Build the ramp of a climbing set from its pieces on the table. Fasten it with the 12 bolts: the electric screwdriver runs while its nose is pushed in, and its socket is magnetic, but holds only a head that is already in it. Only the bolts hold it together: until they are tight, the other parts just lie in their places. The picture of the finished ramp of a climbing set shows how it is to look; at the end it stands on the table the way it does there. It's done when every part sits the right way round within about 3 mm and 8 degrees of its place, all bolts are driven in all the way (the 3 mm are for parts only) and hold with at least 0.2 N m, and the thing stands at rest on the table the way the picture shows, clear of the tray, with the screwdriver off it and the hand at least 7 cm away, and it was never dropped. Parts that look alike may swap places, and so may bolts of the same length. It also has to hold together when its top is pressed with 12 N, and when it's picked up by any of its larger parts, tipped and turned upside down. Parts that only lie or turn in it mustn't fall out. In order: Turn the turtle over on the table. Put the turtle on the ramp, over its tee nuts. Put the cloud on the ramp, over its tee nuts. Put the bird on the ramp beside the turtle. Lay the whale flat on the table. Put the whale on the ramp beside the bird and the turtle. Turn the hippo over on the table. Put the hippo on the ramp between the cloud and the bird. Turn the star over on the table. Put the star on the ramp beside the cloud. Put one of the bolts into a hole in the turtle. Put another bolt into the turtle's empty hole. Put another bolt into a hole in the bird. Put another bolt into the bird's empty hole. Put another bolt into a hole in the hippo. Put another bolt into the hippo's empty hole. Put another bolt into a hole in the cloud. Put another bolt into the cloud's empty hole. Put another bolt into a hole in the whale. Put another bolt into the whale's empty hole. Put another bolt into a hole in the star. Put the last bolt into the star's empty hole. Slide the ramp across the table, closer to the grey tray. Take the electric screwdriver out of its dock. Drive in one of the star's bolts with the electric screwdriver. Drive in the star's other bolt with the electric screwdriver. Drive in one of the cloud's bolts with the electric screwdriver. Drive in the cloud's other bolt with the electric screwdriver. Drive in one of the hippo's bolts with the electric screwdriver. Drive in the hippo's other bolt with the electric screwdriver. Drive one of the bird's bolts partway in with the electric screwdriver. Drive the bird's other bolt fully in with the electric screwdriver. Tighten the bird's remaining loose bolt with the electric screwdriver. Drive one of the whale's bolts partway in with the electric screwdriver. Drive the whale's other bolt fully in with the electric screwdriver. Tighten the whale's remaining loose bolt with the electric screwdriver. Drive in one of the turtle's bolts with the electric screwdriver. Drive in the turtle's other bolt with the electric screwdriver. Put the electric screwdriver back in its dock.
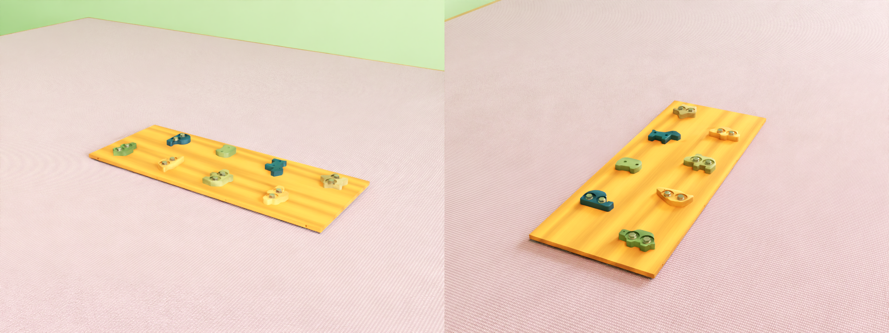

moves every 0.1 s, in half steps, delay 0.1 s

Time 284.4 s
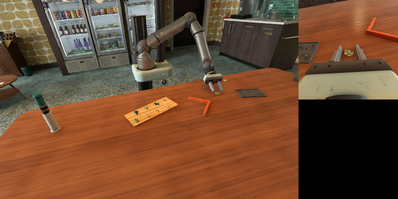C532 R604626462503543410400500497042e573526556

R501514502
R499508503
R499506503
R498506501
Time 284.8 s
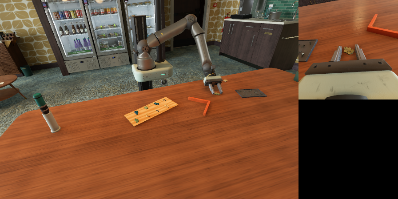C532 R604629462503543410400500497042e574529556

R500504500
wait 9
R500500500
hold
hold
hold
hold
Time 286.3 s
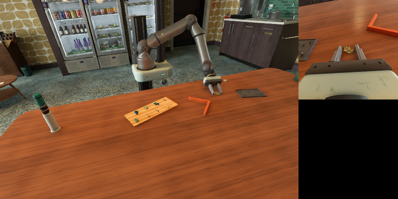C532 R604630462503542410400500497042e574529556

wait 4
R500500500500500500497
hold
R500500500500500500497
hold
R500500500500500500497
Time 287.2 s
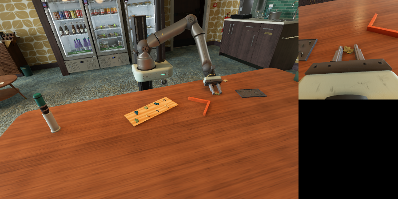C532 R604630462503543410400500497036e574529556

hold
R500500500500500500497
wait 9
R500498500
R502486499504506491500
R502472499510512478500
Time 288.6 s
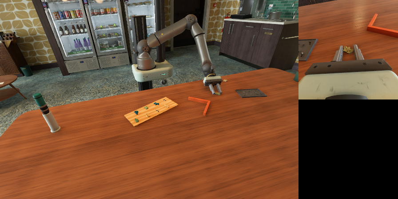C532 R604630462503543410400500497034e574529556

R499460498515522459500
R498452501518534439500
R500464500515542426500
R499484498513548423500
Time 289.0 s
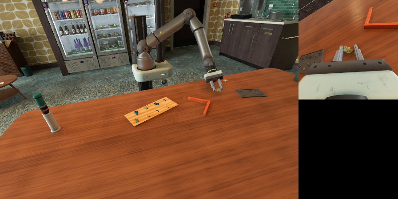C532 R604621462502551414406530515034e569518553

R499496498510550422500
R500498500509552423500e499502514
R501500502509554423500
R500500500508554422500
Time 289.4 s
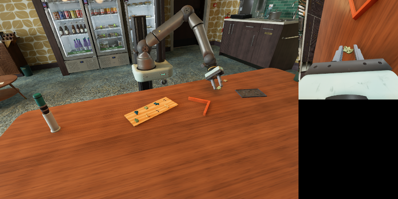C532 R604619462503557418449572548034e567515554

R498500501507556424500
R498502501508556426500
R500502500508556426500
R500500500508558426500
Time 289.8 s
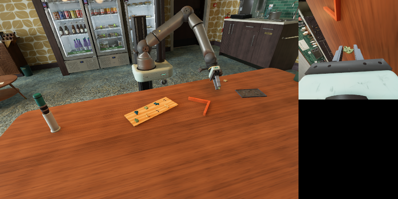C532 R603619462503560420519578559034e567516557

R502500499508558426500
R500502500508558426500
R500510500503558426500
R500524500499556431500
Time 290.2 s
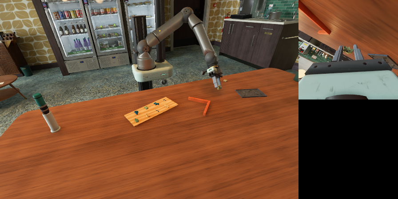C532 R603620462503563423580545540034e568518561

R503534501493544444500
R500538500489532458500
R501530502491518473500
R500518500496508489500
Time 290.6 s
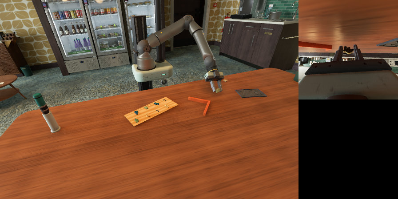C532 R603627462503559419600505507034e573533571

R500512500
R500510500
R500506500
hold
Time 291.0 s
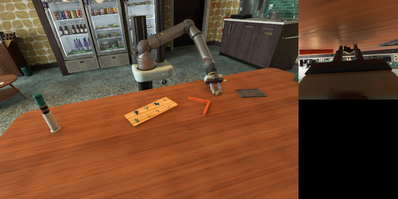C532 R604630462503557418600500504034e574538574

hold
hold
R500500500499500498500
hold
hold
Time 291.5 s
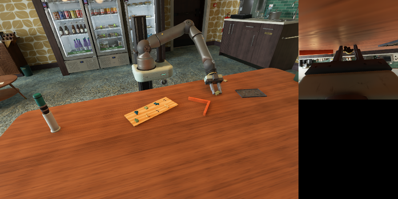C532 R604630462503557418600500504034e574539574

hold
R500500500500500500515
hold
hold
hold
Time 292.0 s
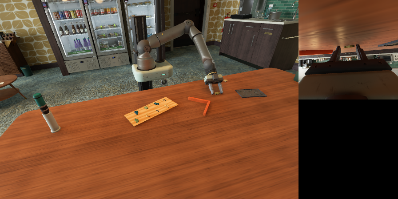C532 R604630462503557418600500504049e574539574

hold
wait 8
R499494498507500500500
R499486498519500501500
R497478499533498504500
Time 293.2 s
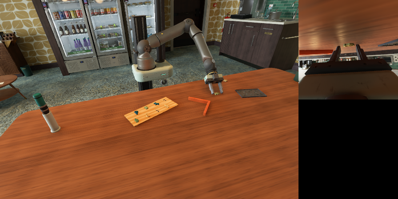C532 R603629462503560420600500504049e574537573

R498470501543496507504
R502470499549484513500
R504480500550470522497e419412329
R507492500551460524500e433454356
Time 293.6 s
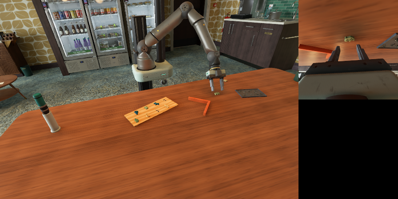C532 R603624461503582443599506513053e563510542

R508502502550454522500
R505504501550450519507
R505502501550448515500
R505502501544454509500
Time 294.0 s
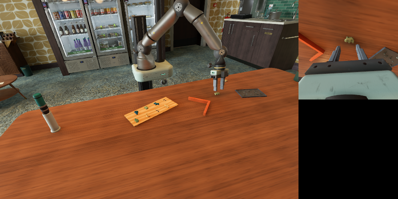C532 R604623462501597477586511550050e549504513

R504504502537464504500
R502504503523476500500
hold
R501502502
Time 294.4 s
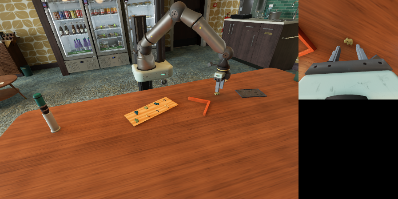C532 R605624462501600500572500570050e542509496

hold
hold
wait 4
R500500500501500502500
hold
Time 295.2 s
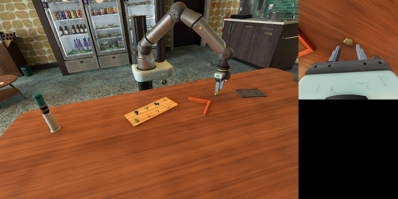C532 R605624462501600500572499570050e542510495

hold
hold
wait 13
R498502501500506500495
R496508505500524500500
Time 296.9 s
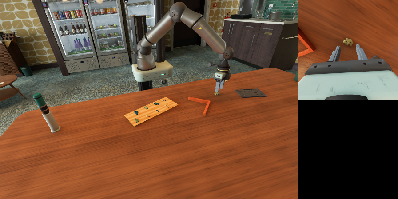C532 R605624462500600500572500569050e542510495

R494516506500538500500
R494526506500538500500
R494534506500528500500
R498528504500514500500
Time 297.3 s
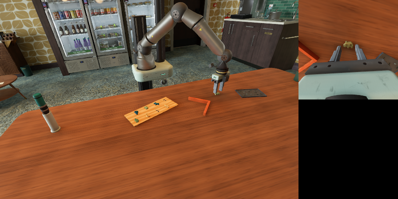C532 R604628463500600500587500549045e544510497

R500518500
R500512500
R500508500
hold
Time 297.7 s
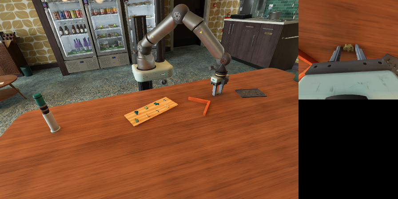C532 R604632464501600500589500546045e545513496

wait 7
R500502500
R500500500500500500497
R500498500
R500498500500500500497
hold
